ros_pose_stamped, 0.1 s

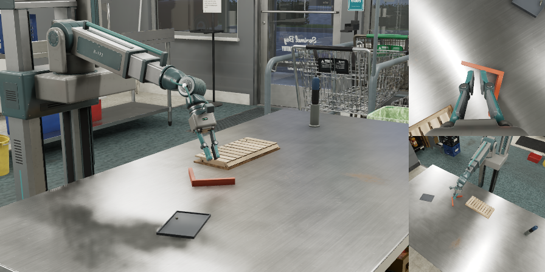R 704 -48 88, 50 -23 -84, -49 -87 -6, 11. Base. Camera 1687 -1411 578, -58 78 -25, 81 59 -1
pose: {position: {x: 0.7039, y: -0.0479, z: 0.0876}, orientation: {x: 0.924, y: -0.254, z: 0.281, w: 0.045}}
gripper: {position: 0.0114}
base: {forward: 0.0000, left: 0.0000, turn_left: 0.000}

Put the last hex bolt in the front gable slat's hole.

pose: {position: {x: 0.7272, y: -0.1132, z: 0.0856}, orientation: {x: 0.936, y: -0.273, z: 0.217, w: 0.045}}
